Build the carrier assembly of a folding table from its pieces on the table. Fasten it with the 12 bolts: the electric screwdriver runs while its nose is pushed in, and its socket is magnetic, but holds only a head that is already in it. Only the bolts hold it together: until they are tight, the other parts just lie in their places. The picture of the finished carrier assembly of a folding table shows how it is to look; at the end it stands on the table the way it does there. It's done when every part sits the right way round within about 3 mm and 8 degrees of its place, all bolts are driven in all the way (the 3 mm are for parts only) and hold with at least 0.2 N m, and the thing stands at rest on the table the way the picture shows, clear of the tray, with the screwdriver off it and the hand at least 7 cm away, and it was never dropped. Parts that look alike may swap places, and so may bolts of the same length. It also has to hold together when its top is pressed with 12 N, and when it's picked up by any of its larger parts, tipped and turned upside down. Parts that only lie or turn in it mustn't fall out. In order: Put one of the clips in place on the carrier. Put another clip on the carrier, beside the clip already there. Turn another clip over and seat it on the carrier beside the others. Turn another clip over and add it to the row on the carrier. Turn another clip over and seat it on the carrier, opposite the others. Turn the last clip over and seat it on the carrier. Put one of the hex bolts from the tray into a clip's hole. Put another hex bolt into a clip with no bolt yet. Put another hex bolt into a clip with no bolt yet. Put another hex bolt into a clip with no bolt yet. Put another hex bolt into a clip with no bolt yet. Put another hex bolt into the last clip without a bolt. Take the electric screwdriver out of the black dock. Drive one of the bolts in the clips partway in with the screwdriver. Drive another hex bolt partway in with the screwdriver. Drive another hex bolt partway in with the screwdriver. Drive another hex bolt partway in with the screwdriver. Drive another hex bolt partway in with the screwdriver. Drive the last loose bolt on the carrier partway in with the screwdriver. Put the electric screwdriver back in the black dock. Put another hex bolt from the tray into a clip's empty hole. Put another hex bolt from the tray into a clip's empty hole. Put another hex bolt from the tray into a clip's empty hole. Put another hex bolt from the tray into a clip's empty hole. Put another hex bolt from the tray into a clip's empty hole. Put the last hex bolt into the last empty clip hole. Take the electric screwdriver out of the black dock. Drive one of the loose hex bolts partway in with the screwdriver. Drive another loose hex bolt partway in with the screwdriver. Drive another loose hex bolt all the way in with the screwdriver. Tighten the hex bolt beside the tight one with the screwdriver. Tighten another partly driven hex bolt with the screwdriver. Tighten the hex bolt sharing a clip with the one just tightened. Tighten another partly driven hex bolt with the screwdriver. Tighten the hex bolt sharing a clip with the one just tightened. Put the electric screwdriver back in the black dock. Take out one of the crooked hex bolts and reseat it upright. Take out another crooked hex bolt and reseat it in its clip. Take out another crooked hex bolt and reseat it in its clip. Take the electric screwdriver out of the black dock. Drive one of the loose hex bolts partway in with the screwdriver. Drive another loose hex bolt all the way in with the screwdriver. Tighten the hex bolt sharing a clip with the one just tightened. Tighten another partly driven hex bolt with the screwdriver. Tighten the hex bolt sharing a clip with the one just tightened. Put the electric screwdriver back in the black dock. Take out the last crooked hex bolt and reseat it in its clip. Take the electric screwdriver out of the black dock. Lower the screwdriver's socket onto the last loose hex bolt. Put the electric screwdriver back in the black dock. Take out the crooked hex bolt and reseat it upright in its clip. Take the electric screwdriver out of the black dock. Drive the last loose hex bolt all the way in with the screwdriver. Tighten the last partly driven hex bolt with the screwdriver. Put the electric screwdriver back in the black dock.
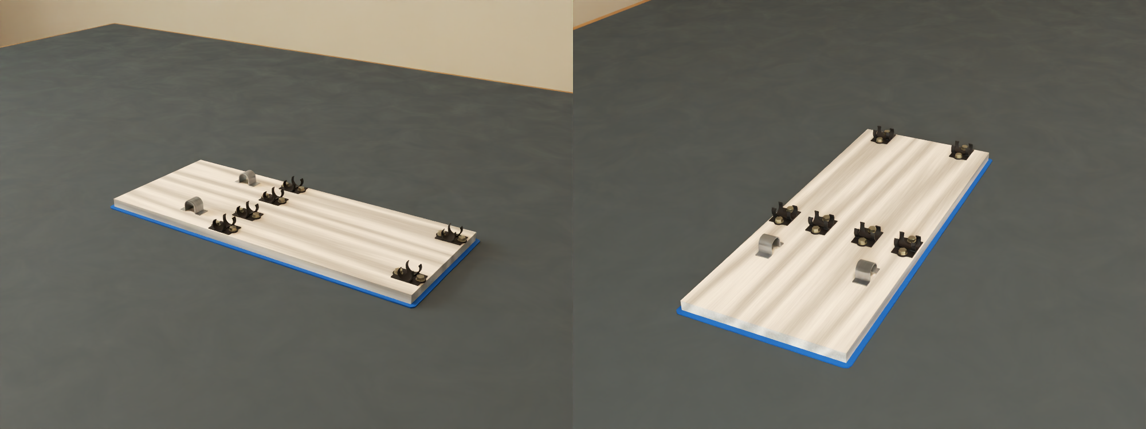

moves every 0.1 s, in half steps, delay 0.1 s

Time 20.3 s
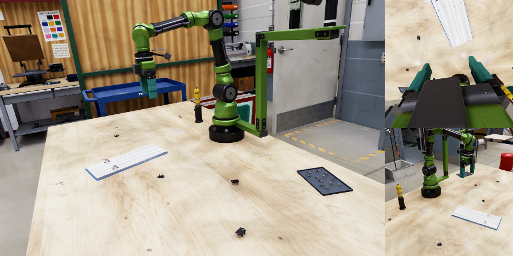C520 R452553500500600500457500590094e519488539

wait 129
R500502497500500500460
R501506494500502500460
R503516488500504500460
R504534475500508500460
R505552459500512500460
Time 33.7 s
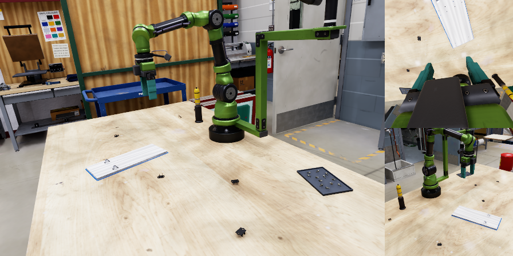C520 R452556498500600500459500591067e518488537

R509568447500516500500
R509578441500518500500
R509582437500518500500
R509582437500520500500
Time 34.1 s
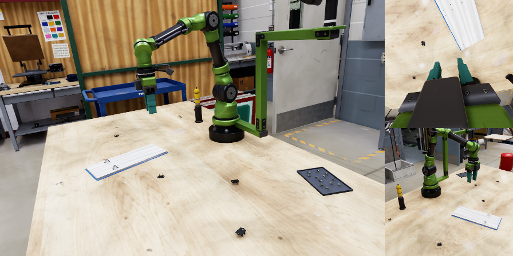C520 R454571487500600501470500596035e511490531

R511582437498520501500
R511582437498518501500
R510582436498518501500
R510582436498520501500
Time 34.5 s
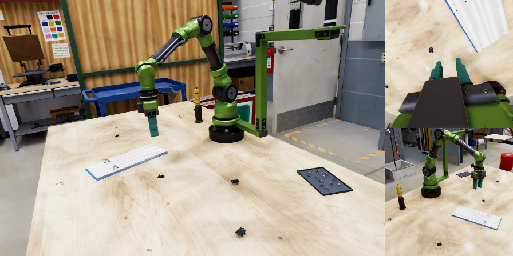C520 R456589473500600501484500599035e503496521

R510578439498520501500
R509570444500516500500
R506558456500512500500
R503546470498508501500
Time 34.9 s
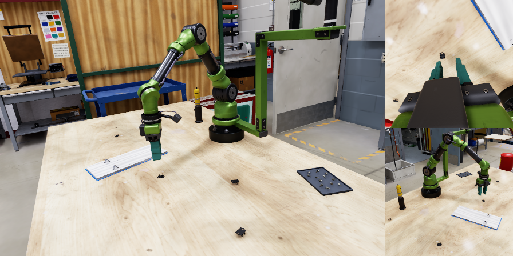C520 R459605461501600501497499600035e498503509

R501538484498504501500
R501530494
R500520500
R500510500
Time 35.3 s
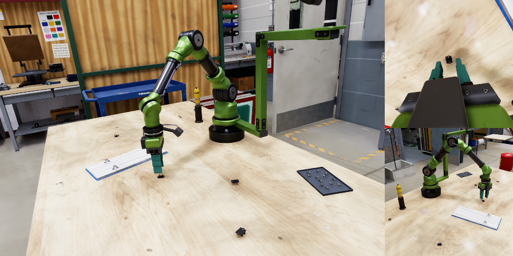C520 R459612458500600500500500600035e496506506

R498504501
hold
R500500500500502500500
hold
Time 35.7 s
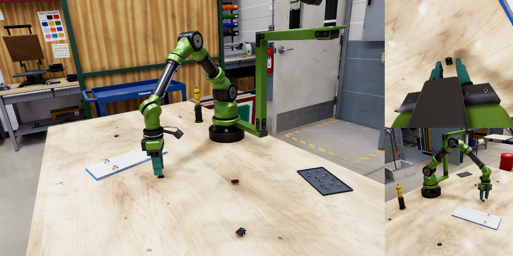C520 R459613458500600500501500600035e496507506

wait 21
R500502500
R498506501500498500500
R498510501
R497514500500498500500
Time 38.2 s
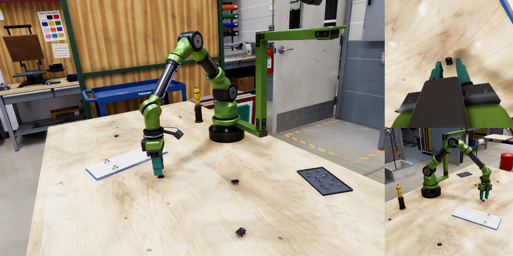C520 R459614458500600500500500600035e495507505

R497516500
R497518500
R500516500
R500512500
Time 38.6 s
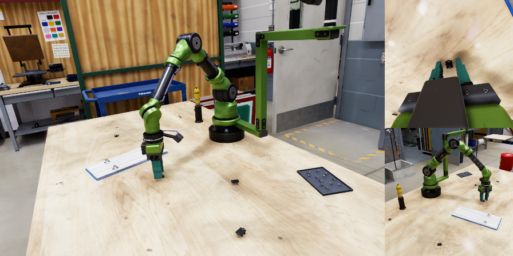C520 R458618458500600500499500600035e494509504

R500508500
R500504500
hold
hold
R500502500
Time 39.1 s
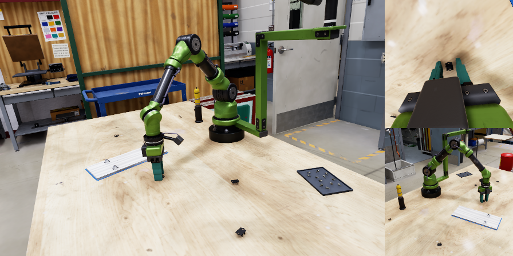C520 R458619458500600500499500600034e494509504

hold
hold
Re505500494
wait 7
R500502500500500500494
hold
hold
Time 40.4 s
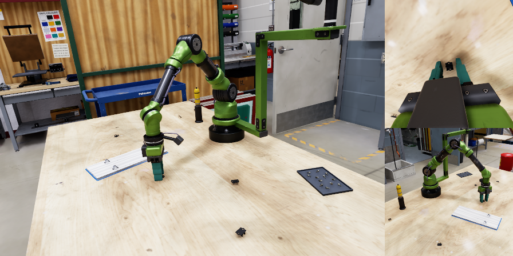C520 R458619458500600500500500600035e494509503

hold
R500502500500500500494
R500502500500500500494
R501502502500500500494
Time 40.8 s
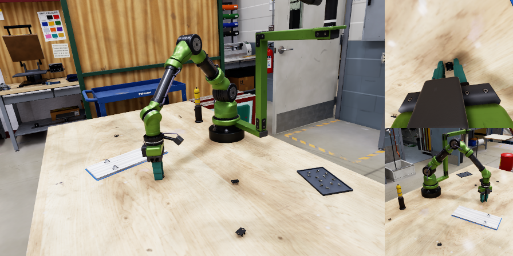C520 R458619458500600500500500600022e494509503

R501502502500500500494
R500502500500500500494
R500502500
hold
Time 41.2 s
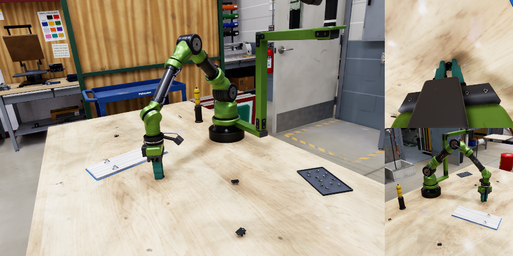C520 R458619458500600500500500600017e494509503

R500502500500500500494
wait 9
R500496500
R500490500
R498478501500498500500
R495468504
R479470512500492500500
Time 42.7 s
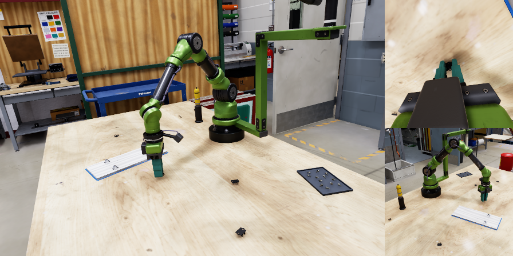C520 R458615458500600500499500600017e495507505

R462482525500486500500
R442492539500478500500
R428494550500470500500
R418492557500466500500
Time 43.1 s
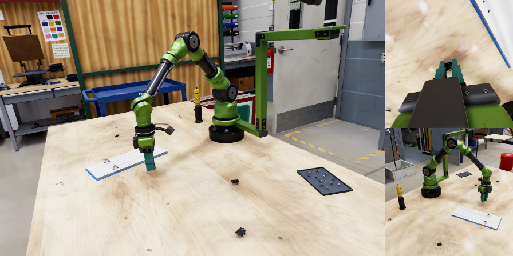C520 R446612466500600500483500599017e490507510

R415492559500468500500
R413492558500468500500
R415492559500466500500
R416490561501466502500
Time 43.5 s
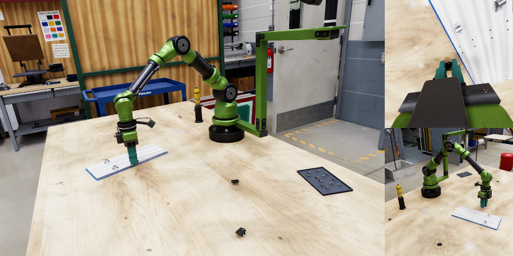C520 R428610479501600500460501591017e481511517

R416490558501466502500
R425490549500470500500
R437494543500474500500
R455502530501482502500
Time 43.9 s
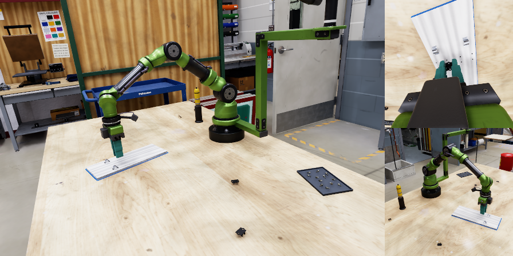C520 R412608490500600500440500580017e473516523

R475510516500490500500
R491512504
R498512501
R500508500
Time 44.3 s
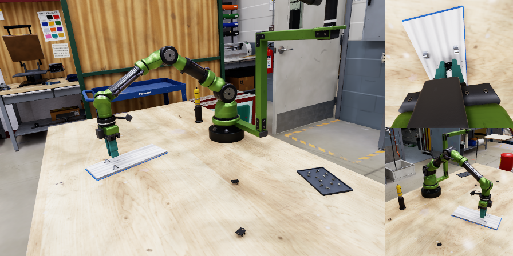C520 R409610492501600500437500577017e471519523

hold
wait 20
R501502502
R502506503
R506510508
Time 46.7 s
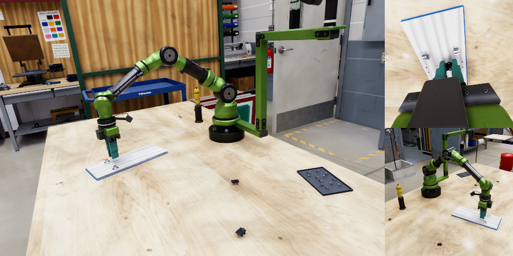C520 R409611492500600500437500577017e471519524

R510516510
R511516512500498500500
R510516510
R505512506
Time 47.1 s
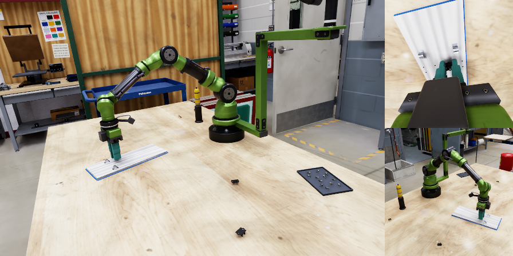C520 R411614494500600500436500577017e471518525

R504510502
R501508502
R501506502
R500504500
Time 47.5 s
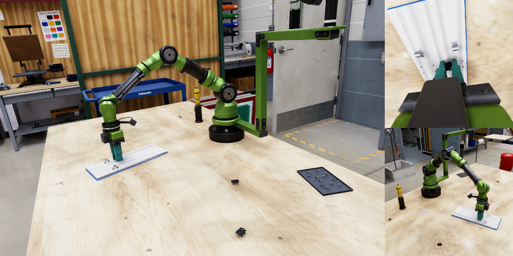C520 R411616495500600500436500577017e471518525

R500502500
R500502500
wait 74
R500502500500500500517
hold
hold
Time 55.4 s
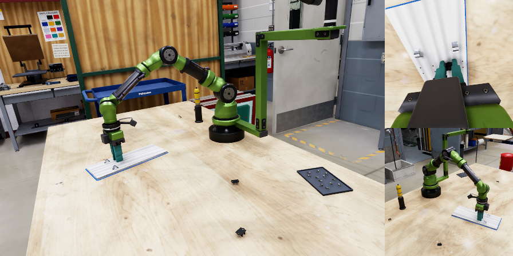C520 R411617495500600500436500577017e471518525

hold
hold
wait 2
R498498501
R498492501
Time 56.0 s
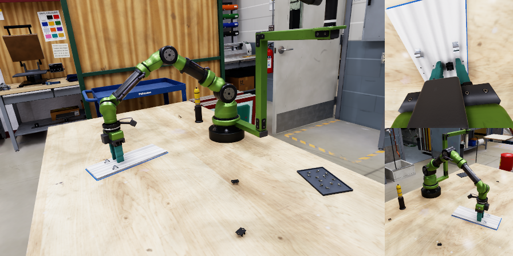C520 R412617495500600500436500577034e471518525

R500478503
R500464503500502500500
R495464514500512500500
R490476527500528500500
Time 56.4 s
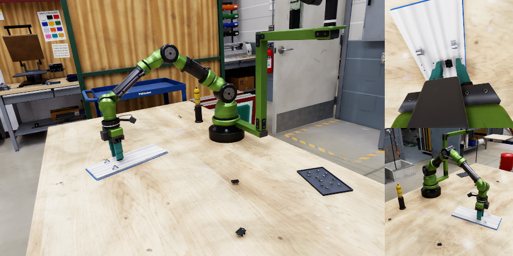C520 R411611496500600500437500578034e473516526

R484490549500546500500
R479496567500564500500
R477498578500574500500
R477500581500578500500
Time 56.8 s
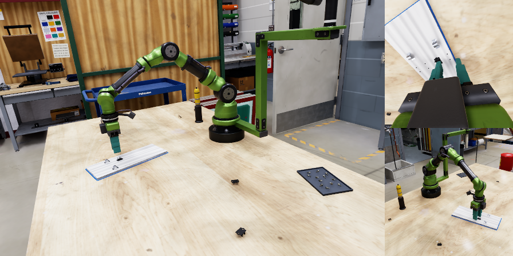C520 R407609507500600500471500596034e472514529

R477500584500578500500
R477500584500580500500
R475498585500580500500
R477500584500578500500
